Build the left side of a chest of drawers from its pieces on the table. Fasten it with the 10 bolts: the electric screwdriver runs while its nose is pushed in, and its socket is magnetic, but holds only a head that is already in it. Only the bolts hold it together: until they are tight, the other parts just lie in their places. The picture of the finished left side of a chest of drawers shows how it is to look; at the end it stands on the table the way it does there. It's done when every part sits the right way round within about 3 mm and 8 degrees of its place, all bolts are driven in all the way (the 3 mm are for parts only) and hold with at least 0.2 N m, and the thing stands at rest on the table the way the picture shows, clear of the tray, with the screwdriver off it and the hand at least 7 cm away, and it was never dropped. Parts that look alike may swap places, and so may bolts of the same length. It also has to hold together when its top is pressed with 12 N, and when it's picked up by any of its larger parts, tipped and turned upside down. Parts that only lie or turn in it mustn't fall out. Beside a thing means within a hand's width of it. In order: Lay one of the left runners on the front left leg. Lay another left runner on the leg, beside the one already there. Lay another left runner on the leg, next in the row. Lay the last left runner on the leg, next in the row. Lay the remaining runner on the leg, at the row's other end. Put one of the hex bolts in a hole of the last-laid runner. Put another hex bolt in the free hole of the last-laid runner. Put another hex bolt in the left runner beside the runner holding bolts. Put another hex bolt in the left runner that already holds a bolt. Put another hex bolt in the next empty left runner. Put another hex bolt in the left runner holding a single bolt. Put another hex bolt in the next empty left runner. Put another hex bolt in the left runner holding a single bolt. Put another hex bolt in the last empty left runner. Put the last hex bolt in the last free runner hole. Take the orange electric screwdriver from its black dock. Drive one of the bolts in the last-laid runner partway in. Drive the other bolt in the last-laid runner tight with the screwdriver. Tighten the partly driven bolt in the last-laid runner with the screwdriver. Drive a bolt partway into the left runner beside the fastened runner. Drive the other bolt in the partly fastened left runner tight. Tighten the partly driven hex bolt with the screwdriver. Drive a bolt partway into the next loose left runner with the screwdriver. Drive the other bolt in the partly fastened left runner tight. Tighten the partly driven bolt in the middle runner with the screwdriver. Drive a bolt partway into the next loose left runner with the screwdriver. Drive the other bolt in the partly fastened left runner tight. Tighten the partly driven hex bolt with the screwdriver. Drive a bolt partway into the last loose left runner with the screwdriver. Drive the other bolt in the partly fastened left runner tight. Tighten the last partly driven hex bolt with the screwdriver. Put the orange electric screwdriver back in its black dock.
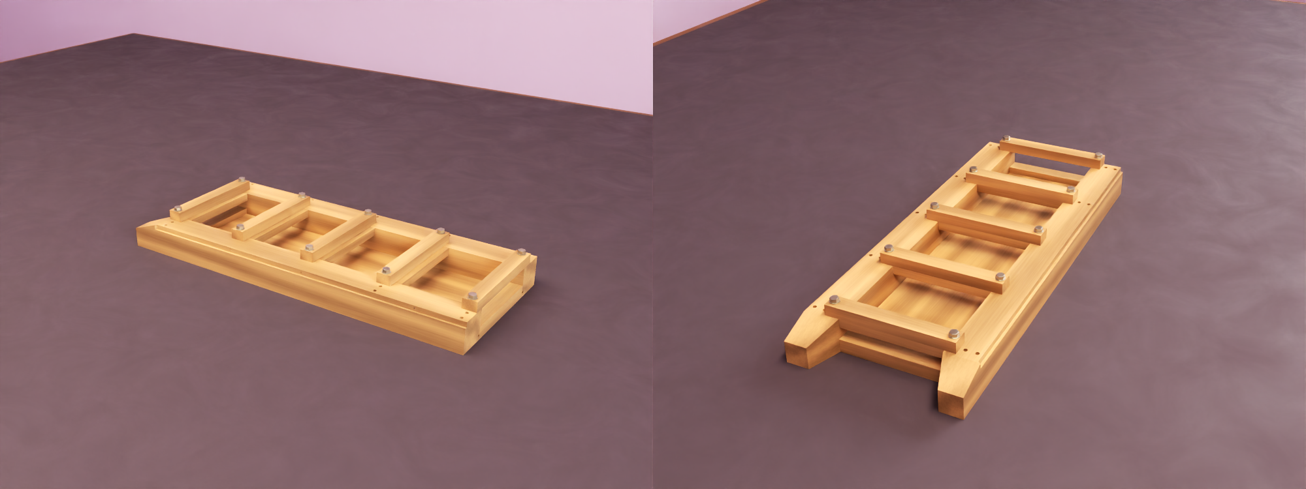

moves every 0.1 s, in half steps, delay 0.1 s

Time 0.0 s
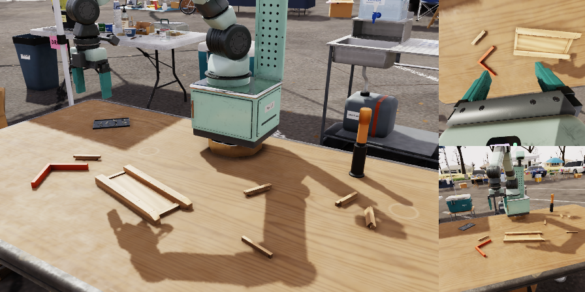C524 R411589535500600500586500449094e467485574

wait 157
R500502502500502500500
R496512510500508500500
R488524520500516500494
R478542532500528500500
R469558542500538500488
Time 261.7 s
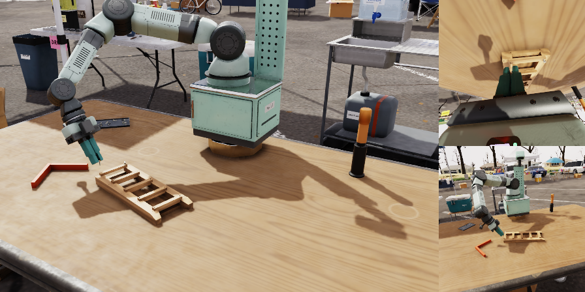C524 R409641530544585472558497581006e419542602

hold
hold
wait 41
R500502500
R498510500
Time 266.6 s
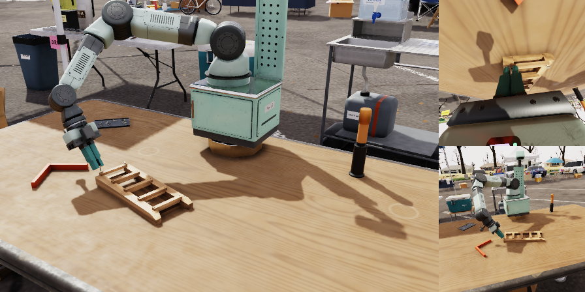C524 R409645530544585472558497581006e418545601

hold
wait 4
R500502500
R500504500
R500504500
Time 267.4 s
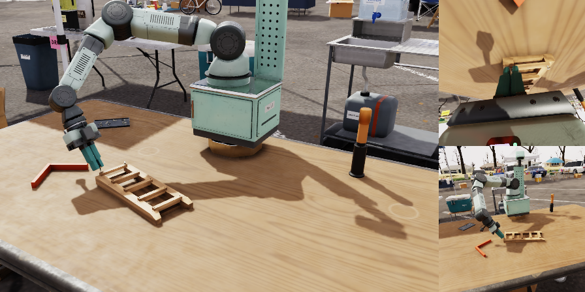C524 R409646530544585472558497581006e418546601

R500506500
R500508500
R500506500
R500506500
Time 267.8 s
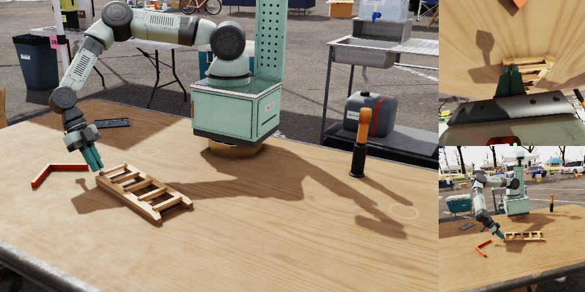C524 R409647530544585472558497581006e418546601

hold
R500504500
R500504500
hold
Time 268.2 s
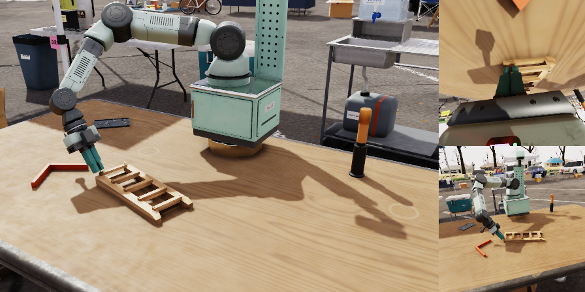C524 R409648530544585472558497581006e418547601

hold
R500500502
hold
R500500500
hold
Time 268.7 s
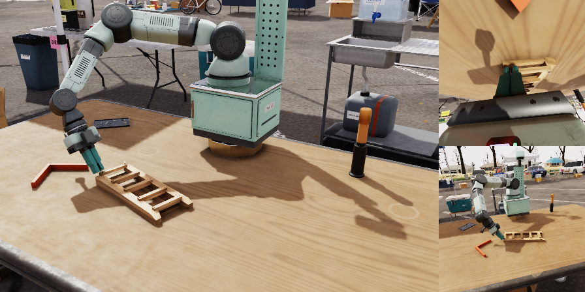C524 R409648530544585472558497581006e418547601

hold
Re502488486
R500500500500500500514
R500500500500500500507
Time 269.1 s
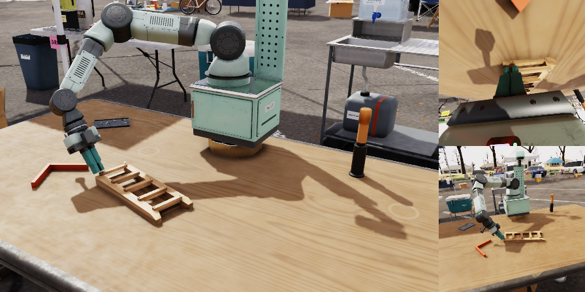C524 R409648530544585472558497581006e418546599

hold
hold
hold
hold
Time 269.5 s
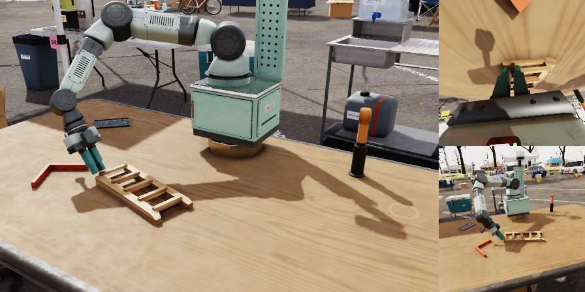C524 R409649530544585472558497581013e418546599

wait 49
R500488500
R500470498
R498458514500506504500
R493454538504516510500
